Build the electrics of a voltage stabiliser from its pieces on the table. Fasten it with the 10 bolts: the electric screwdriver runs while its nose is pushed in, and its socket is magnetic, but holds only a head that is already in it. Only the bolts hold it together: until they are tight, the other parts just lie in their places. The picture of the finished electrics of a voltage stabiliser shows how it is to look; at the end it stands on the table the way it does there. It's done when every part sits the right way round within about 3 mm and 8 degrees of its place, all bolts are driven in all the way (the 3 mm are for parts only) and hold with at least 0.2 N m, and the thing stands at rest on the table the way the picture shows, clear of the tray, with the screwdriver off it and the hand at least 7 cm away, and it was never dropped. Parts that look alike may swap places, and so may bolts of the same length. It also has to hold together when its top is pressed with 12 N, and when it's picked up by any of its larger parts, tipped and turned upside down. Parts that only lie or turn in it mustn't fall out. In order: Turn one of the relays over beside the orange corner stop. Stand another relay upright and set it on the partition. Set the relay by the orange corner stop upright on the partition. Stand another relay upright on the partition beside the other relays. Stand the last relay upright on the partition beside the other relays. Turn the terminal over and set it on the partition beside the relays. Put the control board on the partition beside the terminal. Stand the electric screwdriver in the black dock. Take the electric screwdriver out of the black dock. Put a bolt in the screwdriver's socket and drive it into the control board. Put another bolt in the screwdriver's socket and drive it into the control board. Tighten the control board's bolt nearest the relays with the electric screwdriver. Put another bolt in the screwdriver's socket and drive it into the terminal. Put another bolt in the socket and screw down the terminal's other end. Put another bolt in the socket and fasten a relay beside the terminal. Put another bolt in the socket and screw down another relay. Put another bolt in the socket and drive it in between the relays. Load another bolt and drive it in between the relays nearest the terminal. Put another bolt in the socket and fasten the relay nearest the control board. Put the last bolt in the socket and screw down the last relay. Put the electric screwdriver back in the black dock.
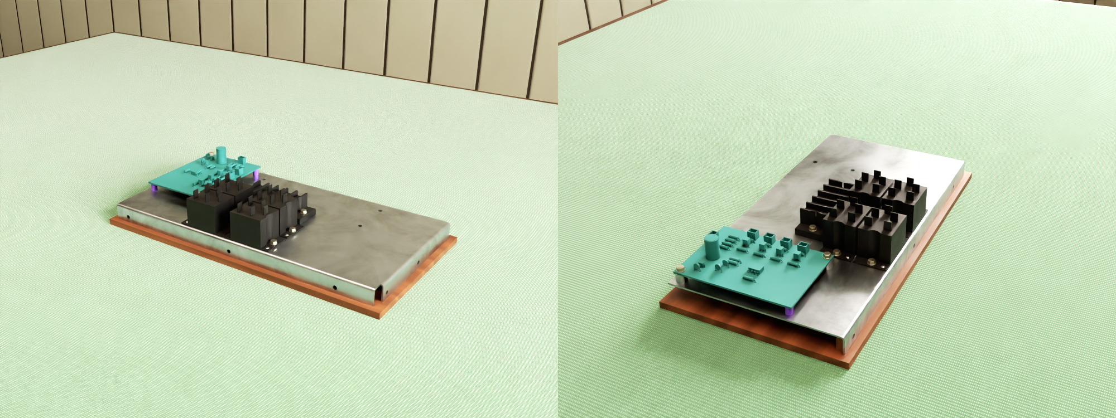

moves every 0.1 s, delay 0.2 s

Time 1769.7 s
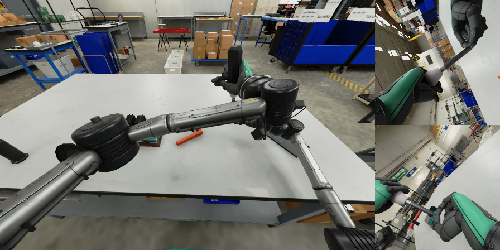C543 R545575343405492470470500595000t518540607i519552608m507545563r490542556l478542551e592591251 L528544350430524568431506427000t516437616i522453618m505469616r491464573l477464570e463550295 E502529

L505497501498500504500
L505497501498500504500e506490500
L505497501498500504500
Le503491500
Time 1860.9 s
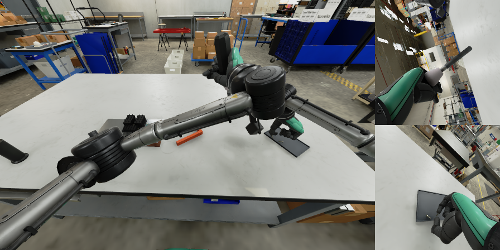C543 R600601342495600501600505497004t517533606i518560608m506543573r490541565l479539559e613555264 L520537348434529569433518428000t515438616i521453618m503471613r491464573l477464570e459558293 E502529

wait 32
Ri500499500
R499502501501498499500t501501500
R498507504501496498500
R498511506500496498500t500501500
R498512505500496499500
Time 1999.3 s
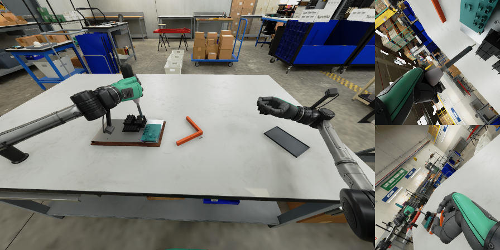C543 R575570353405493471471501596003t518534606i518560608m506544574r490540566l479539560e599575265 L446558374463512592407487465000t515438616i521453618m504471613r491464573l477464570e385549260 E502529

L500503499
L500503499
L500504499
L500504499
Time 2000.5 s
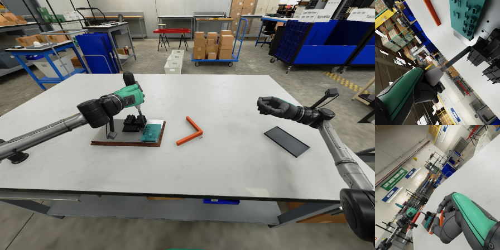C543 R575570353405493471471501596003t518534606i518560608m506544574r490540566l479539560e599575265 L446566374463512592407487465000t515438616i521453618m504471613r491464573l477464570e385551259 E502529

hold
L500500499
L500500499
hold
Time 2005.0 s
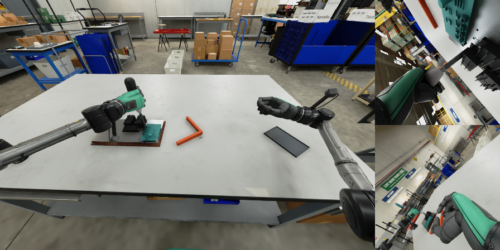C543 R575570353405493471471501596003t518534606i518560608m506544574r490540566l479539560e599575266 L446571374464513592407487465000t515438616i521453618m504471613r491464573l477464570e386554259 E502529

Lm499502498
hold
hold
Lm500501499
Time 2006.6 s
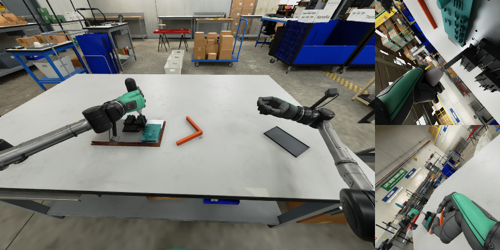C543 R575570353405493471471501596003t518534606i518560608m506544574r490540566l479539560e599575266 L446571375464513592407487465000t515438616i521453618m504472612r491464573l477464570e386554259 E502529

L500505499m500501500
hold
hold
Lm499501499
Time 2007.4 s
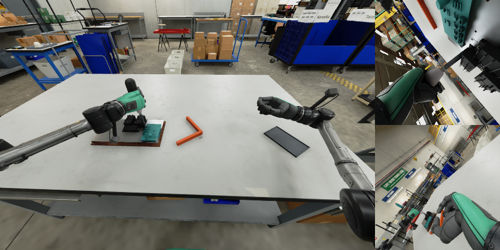C543 R575570353405493471471501596003t518534606i518560608m506544574r490540566l479539560e599575265 L446571374464513592407487465000t515438616i521453618m503471613r491464573l477464570e386554259 E502529

L500505500
Lm500501499
hold
hold
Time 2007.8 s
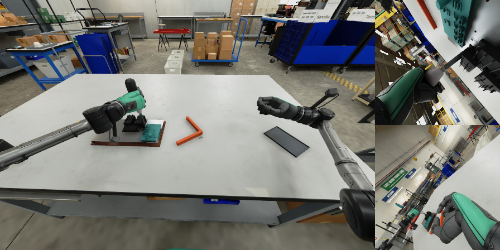C543 R575570353405493471471501596003t518534606i518560608m506544574r490540566l479539560e599575265 L446572374464513592407487465000t515438616i521453618m503472613r491464573l477464570e386554259 E502529

hold
hold
hold
L499505499
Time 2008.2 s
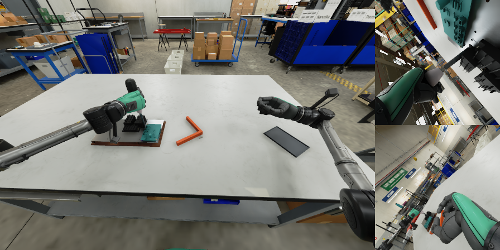C543 R575570353405493471471501596003t518534606i518560608m506544574r490540566l479539560e599575266 L446572375463513592407487465000t515438616i521453618m503472613r491465572l477464570e386554259 E502529

hold
hold
L500505500t511487492
hold
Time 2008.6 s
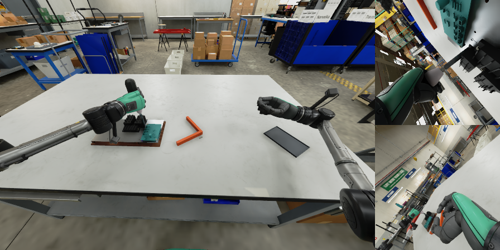C543 R575570353405493471471501596003t518534606i518560608m506544574r490540566l479539560e599575266 L446572374464513592407487465000t515438616i521453618m503472613r491465572l477464570e386554259 E502529

hold
Le513543489
hold
hold
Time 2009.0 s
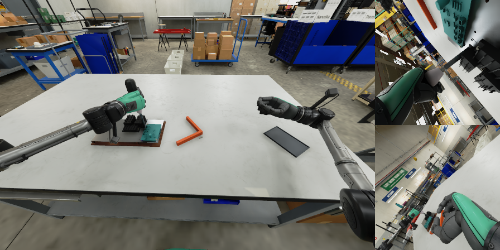C543 R575570353405493471471501596003t518534606i518560608m506544574r490540566l479539560e599575266 L446572374464513592407487465000t515438616i521453618m503472613r491465572l477464570e386554259 E502529

hold
hold
hold
hold
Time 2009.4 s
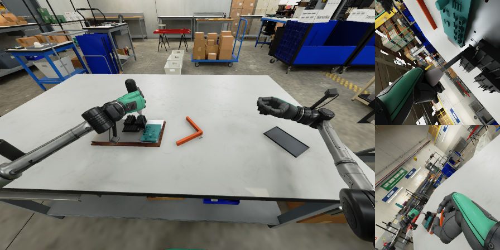C543 R575570353405493471471501596003t518534606i518560608m506544574r490540566l479539560e599575266 L446572375464513592407487465000t515438616i521453618m503472613r491464572l477464570e389564257 E502529

hold
hold
hold
hold
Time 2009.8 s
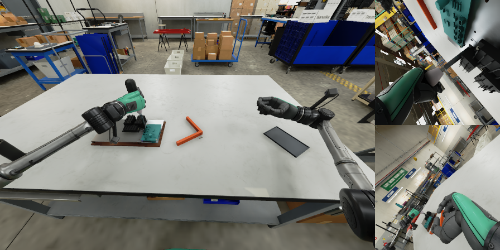C543 R575570353405493471471501596003t518534606i518560608m506544574r490540566l479539560e599575266 L446572375464513592407487465000t515438616i521453618m503472613r491464572l477464570e389564257 E502529

hold
Lt512487491
hold
hold
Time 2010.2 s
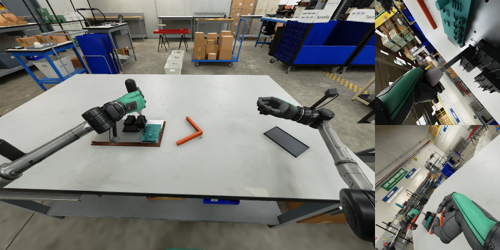C543 R575570353405493471471501596003t518534606i518560608m506544574r490540566l479539560e599575266 L446572375464513592407487465000t515438616i521453618m503472613r491464572l477464570e389564257 E502529

hold
hold
hold
hold
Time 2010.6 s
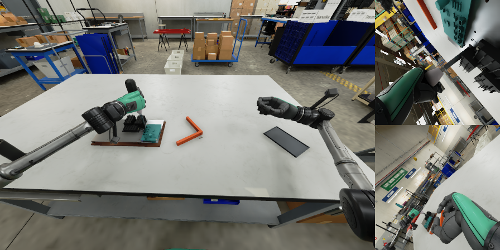C543 R575570353405493471471501596003t518534606i518560608m506544574r490540566l479539560e599575266 L446572375464513592407487465000t515438616i521453618m503472613r491465572l477464570e389564257 E502529

hold
hold
hold
hold
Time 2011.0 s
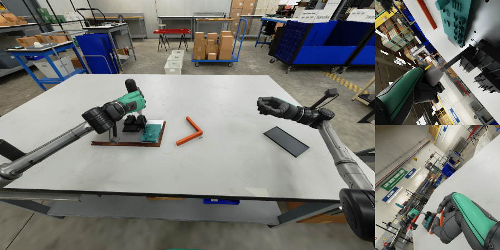C543 R575570353405493471471501596003t518534606i518560608m506544574r490540566l479539560e599575266 L446572375464513592407487465000t515438616i521453618m503472613r491465572l477464570e389564257 E502529

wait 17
R502500501t500497500i500504500 L500504500
R510501503501502498500t500493500i499507500 L500502500
R514502505501505495500 L499499500
R502503503502508490500 L500496499
R485503498503511487500 L500492499
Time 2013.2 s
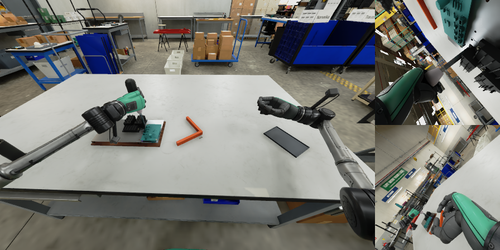C543 R577570353404494472472501596008t518531606i518563608m506544574r490540566l479539560e599574266 L446572375464513592407487465000t515438616i521453618m503472613r491464572l477464570e389564257 E502529

R474502494503512486500 L499483499
R472501492502512486500 L499472499t511487492
R473500492502512486500 L500468499
R474500493501513485500 L500469500
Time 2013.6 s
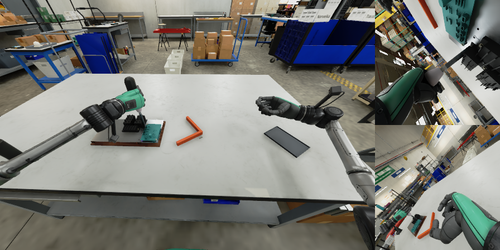C543 R573572353402511486486501599013t518527606i517567608m506544574r490540566l479539560e604579256 L446568374463512592407487465000t515438616i521453618m503472613r491464572l477464570e388563256 E502529

R475500494500513485500 L500466500499498499500
R475499493500512486500 L499461499499496497500
R476500493500512486500 L500453499498493494500
R476500493499512486500e518482492 L501447499498490491500
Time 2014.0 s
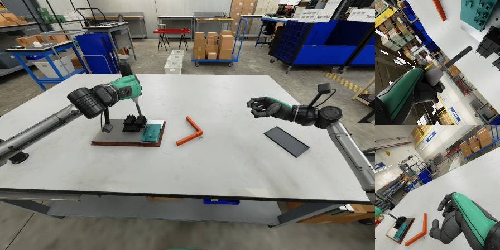C543 R562573352405532504505501600013t518527606i517567608m506544574r490540566l479539560e609581244 L445555374462512592408487464000t515438616i521453618m503472613r491464572l477464570e388558259 E502529

R476500493498512486500 L503444498498488490500e514490527
R476500494497512486500 L504443497499487490500
R477500495496512486500 L505443495500487489500
R478499495496512486500 L506448489501487489500
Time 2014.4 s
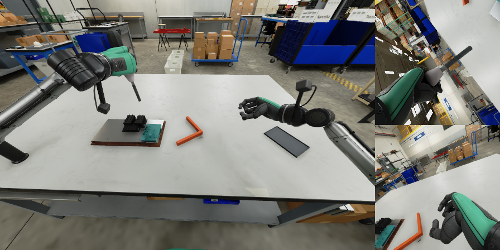C543 R552574350416551519522500598013t518527606i517567608m506544574r490540566l479539560e616574240 L445535374453519586412496452000t515438616i521453618m503472613r491464572l477464570e391553267 E502529

R477499495495513486500 L507462475502487490500
R477499495495513486500 L508476462502488491500
R476500496494513486500 L508489459502490493500
R476501496494512486500 L508495463502492494500t512487491
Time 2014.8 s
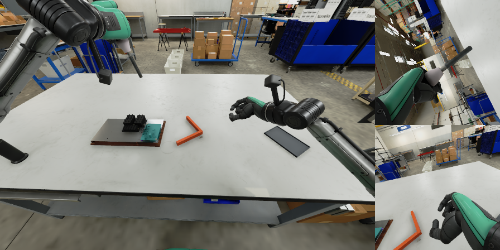C543 R544575348430566527536500593013t518527606i517567608m506544574r490540566l479539560e612575247 L447516370442525578421507439000t515438616i521453618m503472613r491464572l477464570e399549278 E502529

R475501497493512487500 L506498471501494496500
R476501497492512487500 L504499478500496497500
R476501496491512488500 L503500487
R476503496491512488500
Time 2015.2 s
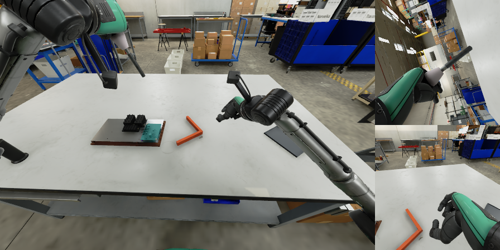C543 R533576347452582533555499584013t518527606i517567608m506544574r490540566l479539560e601577261 L450511353435528570432518429000t515438616i521453618m503472613r491464572l477464570e401548279 E502529

R477507497490512488500 L500500499500499500500m500501500
R478510497490512488500 L500499500
R480513497491511490500e476477525
R485516497491510491500e495453528 L500499500499500499500m499501498
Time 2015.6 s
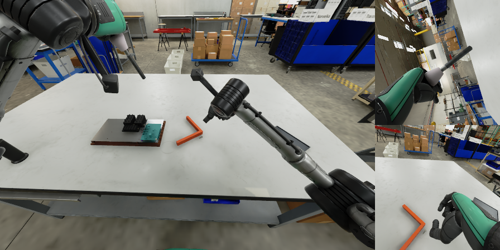C543 R525577346470591529567499574013t518527606i517567608m506544574r490540566l479539560e585575275 L450511350434529569433518428000t515438616i521453618m503472613r491464572l477464570e401548279 E502529

R492520499490511492500e499444527
R497525499488512492500e490453521 L501499499
R497528500488512492500e481468516 Lm500501500
R497526501489511493500e477480511
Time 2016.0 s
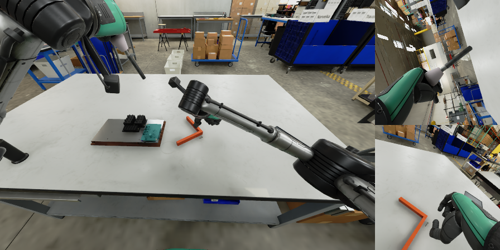C543 R518585345490598518579497561013t518527606i517567608m506544574r490540566l479539560e579559286 L450512350433529569433519428000t515438616i521453618m503472613r491464572l477464570e401549279 E502529

R498523501491508495500e481488507
R500518501495504498500e489491504 L500498499
R500517500498501499500e496494502
R500517500e498495501
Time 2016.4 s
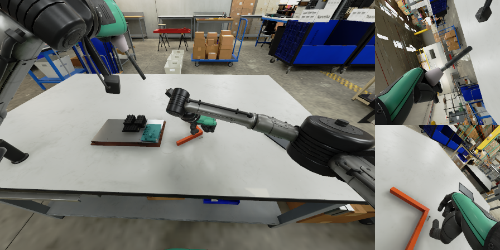C543 R518597345501600504588497548013t518527606i517567608m506544574r490540566l479539560e571550291 L450512350433529569433519428000t515438616i521453618m504471613r491464572l477464570e401549279 E502529

R500514499 Lm500501498
Lt511487492
R500501499
Lm499501500
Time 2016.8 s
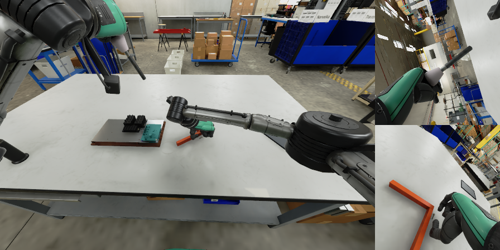C543 R518604345502600502588497547013t518527606i517567608m506544574r490540566l479539560e569548292 L450512350433529569433519428000t515438616i521453618m504472613r491464572l477464570e401549279 E502529

hold
hold
Lm500501499
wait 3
R500504500
R500509500
R500512500 Lt512487491
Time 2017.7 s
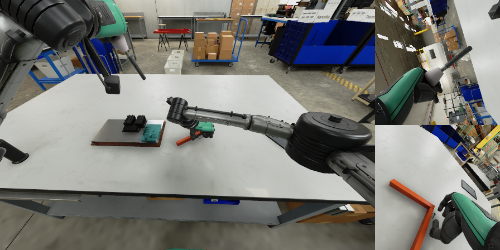C543 R518604345502600502588497547013t518527606i517567608m506544574r490540566l479539560e570548292 L450512350433529569433519428000t515438616i521453618m504472613r491464572l477464570e401549279 E502529

R501510500
R503505502
R507501504e505497500
R510499505
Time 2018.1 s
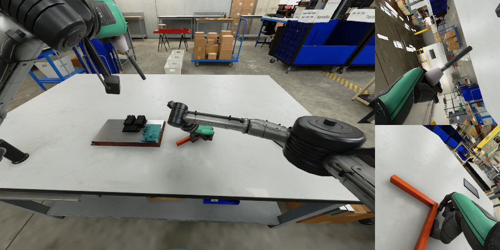C543 R518609345502600501588497547013t518527606i517567608m506544574r490540566l479539560e569550291 L450512350433529569433519428000t515438616i521453618m504472613r491464572l477464570e401549279 E502529

R510499505t499500500
R510500504
R509500504
R509499504
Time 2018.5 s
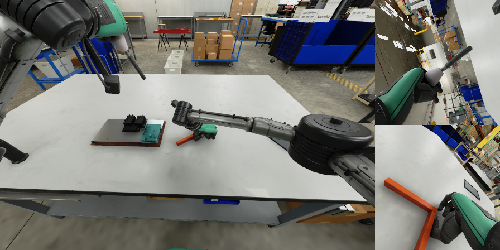C543 R522609347502600502588497547013t517527606i517567608m506544574r490540566l479539560e571549291 L450512350433529569433519428000t515438616i521453618m504472613r491464572l477464570e401549279 E502529

R509499504
R510499504
R510499504
R510499505
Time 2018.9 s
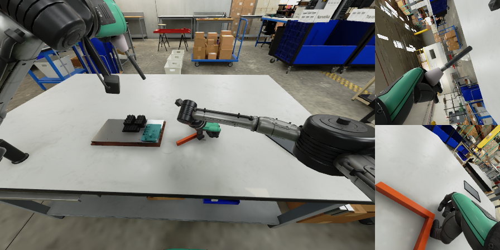C543 R526609349502600502588497547013t517527606i517567608m506544574r490540566l479539560e574549291 L450512350433529569433519428000t515438616i521453618m504472613r491464572l477464570e401549279 E502529

R510499505
R509500505
R509500505
R510500505
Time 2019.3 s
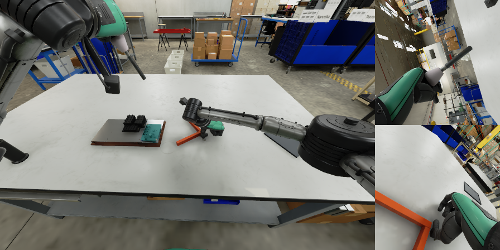C543 R530609351502600502588497547013t517527606i517567608m506544574r490540566l479539560e576549290 L450512350433529569433519428000t515438616i521453618m504472613r491464572l477464570e401549279 E502529

R510500505
R510500505t501500500
R509500505
R510500505e505496500
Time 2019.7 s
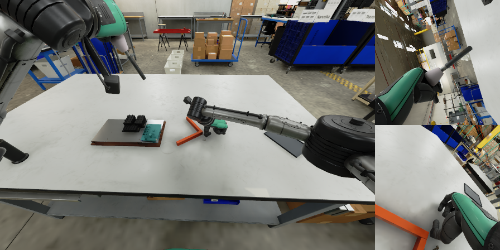C543 R533609353502600502588497547013t517527606i517567608m506544574r490540566l479539560e578549290 L450512350433529569433519428000t515438616i521453618m504472613r491464572l477464570e401549279 E502529

R510500505
R510500505
R509500505
R509500504
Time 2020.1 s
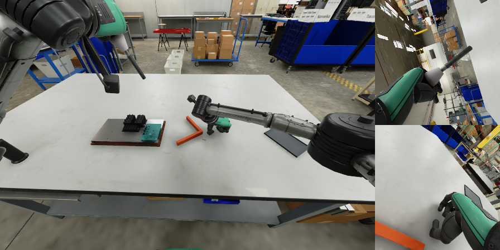C543 R538609356502600502588497547013t518527606i517566608m506544574r490540566l479539560e580547290 L450512350433529569433519428000t515438616i521453618m504472613r491464572l477464570e401549279 E502529

R510500504
R510500505t499500500
R509500505
R506498502t499500501
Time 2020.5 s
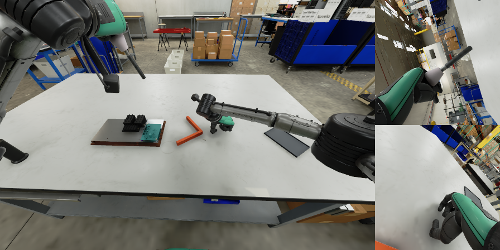C543 R542609358502600502588497547013t518527606i517566608m506544574r490540566l479539560e582547289 L450512350433529569433519428000t515438616i521453618m504472613r491464572l477464570e401549279 E502529

R503494499
R500491498
R499491497
R499492497t501500499
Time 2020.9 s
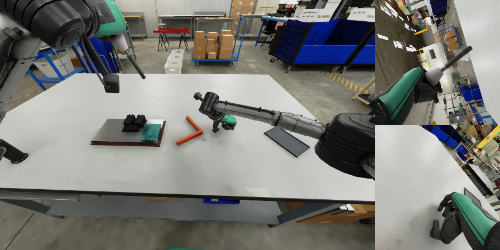C543 R544607358502600502588497547013t517527607i517567608m506544574r490540566l479539560e583547288 L450512350433529569433519428000t515438616i521453618m504472613r491464572l477464570e401549279 E502529

R500491497
R500490497
R499490497
R499493498500500501500
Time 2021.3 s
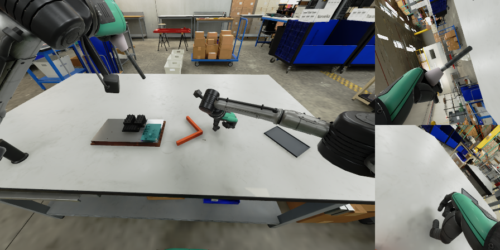C543 R544604357502600502588497547013t518527606i517567608m506544574r490540566l479539560e584545288 L450512350433529569433519428000t515438616i521453618m504472613r491464572l477464570e401549279 E502529

hold
R500499499
hold
hold
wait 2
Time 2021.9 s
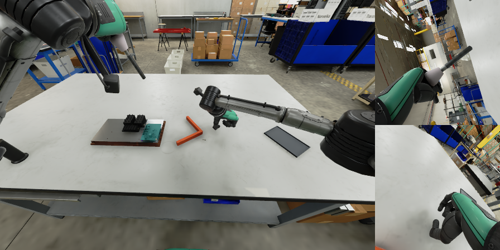C543 R543602357501600502588498547013t518527606i517567608m506544574r490540566l479539560e585545288 L450512350433529569433519428000t515438616i521453618m504472613r491464572l477464570e401549279 E502529

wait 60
R499497499500499500500t500504500i501496500
R496492496500496500500t500505500i501495500
R492489492500491500500i501495500e506491498
R486491487500487500500i500497500
R481495484500485500500t500501500
R478498482500484500500t500499500
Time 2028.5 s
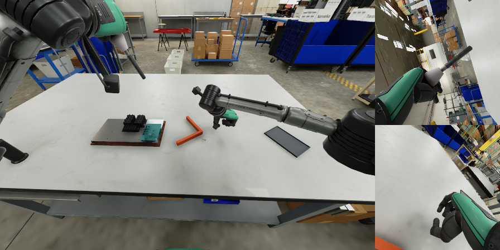C543 R542600356501600502586498551008t518531606i518563608m506544574r490540566l479539560e586543288 L450512350433529569433519428000t515438616i521453618m504472613r491464572l477464570e401548279 E502529

R478498483500483500500t500502499i500495498m500500499r500500499l500500499
R479499483500483500500t501507497i502491496m500500497r500500497l500500497
R479500482500484500500t500499500i500501500m500500499r500500499l500500499
R480502483500486500500t499499502m500500502r500500502l500500501
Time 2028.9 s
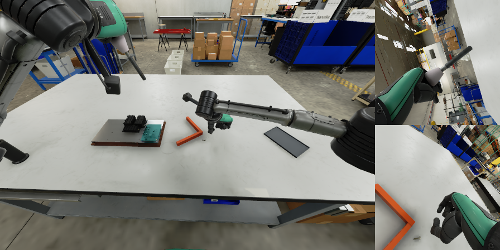C543 R533599349501600502570498571005t518532606i518560608m506544574r490540566l479539559e589542287 L450512350433529569433519428000t515438616i521453618m504472613r491464572l477464570e401549279 E502529

R483504487500489500500t499497502m500500502r500500502e500499501
R490508492500494500500
R495509496500497501500
hold
